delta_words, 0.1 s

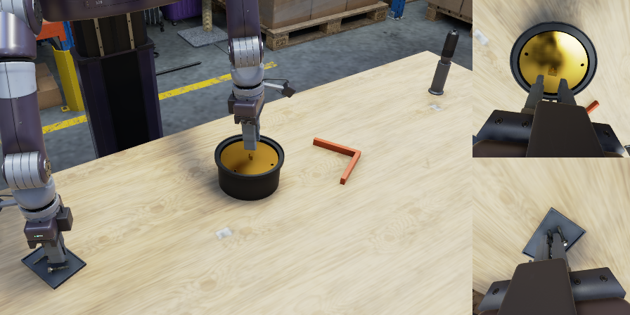R -361 725 607, -1 100 1, 12 1 -99, 9. L 38 630 869, 8 100 -3, 25 1 97, 27. Base. Camera 1517, 0 62 79, 100 0 0

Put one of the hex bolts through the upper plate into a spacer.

R down 5 away 1 ccw 1 open 1 L right 0 B500500500
